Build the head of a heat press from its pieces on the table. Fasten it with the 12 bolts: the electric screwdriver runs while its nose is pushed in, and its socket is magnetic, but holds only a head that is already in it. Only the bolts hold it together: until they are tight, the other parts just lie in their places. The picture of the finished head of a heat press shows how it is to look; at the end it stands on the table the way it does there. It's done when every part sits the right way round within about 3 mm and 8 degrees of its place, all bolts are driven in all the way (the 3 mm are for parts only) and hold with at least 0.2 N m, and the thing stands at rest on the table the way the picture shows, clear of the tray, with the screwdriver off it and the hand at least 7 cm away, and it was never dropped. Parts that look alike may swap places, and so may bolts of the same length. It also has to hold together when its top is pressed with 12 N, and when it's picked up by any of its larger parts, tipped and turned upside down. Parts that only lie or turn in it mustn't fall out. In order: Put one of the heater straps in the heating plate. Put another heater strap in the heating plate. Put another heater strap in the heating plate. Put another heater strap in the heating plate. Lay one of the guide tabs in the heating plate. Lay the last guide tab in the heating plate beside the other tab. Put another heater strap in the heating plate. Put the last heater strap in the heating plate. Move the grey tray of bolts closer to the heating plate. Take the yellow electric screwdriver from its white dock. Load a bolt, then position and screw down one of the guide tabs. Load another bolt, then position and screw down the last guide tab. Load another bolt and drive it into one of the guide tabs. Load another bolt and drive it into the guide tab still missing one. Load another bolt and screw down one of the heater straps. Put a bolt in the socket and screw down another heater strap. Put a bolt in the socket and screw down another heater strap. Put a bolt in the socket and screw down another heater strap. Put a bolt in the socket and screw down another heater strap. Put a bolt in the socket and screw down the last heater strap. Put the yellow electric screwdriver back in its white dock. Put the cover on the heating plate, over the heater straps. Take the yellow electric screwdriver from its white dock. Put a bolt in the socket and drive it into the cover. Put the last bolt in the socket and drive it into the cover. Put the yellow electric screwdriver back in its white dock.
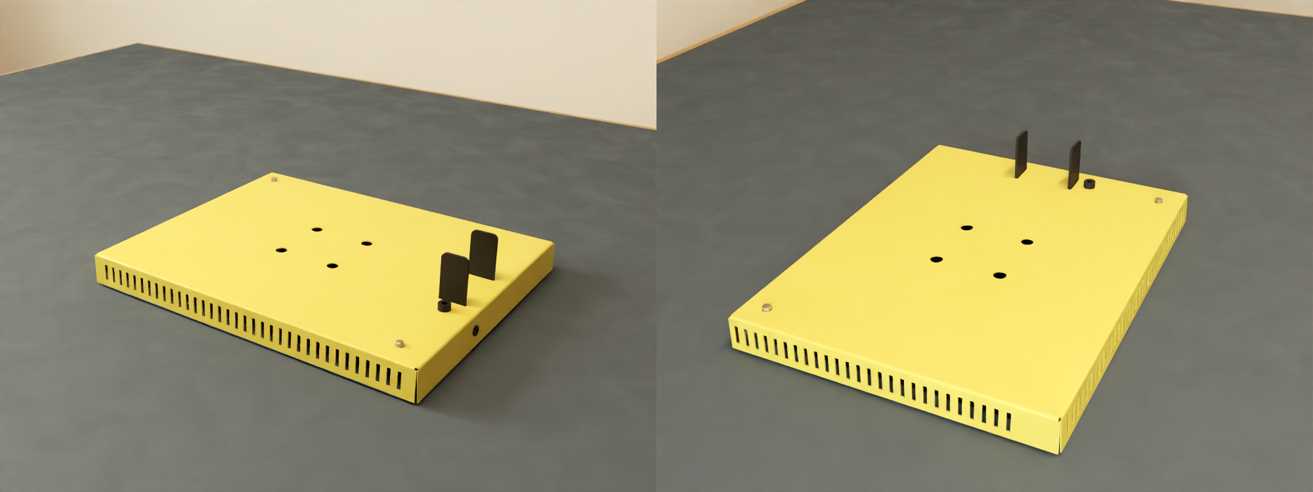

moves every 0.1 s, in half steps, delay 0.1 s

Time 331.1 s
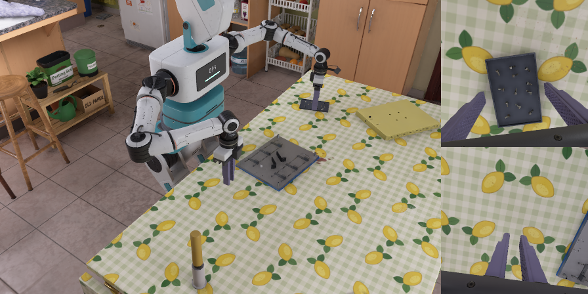C537 R502762537501600499554501584020e432701514 L619784712500600500472500404114e555699747

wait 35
L498500499
L496502500
L494504499
L496510500
L499514502
